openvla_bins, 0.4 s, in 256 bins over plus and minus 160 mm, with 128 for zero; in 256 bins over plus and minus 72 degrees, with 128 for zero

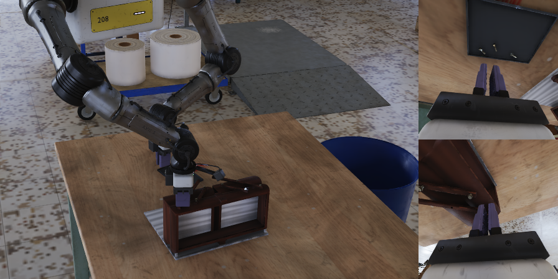R -73 170 1810, -3 89 46, 5 47 -88, 6. L -159 76 2246, -2 88 47, 57 39 -72, 10. Base. Camera 1174, 2 -89 -46

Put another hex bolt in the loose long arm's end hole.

126 130 125 126 185 157 0 128 128 128 128 128 128 27 128 128 128
